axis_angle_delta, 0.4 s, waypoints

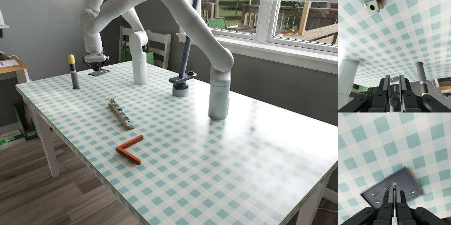R 195 -664 861, -3 -2 -100, 94 -34 -2, 2. L 422 -183 969, -27 -55 -79, 90 -43 0, 15. Camera 981 1032 1339, -59 -68 -44, -76 65 -1

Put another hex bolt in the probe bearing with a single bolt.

right position: 3.7 7.4 3.0; rotation: 0.99 -0.12 -0.01 6.3; gripper: 0.0
left position: -0.9 -3.7 -0.8; rotation: -0.30 0.69 0.66 11.9
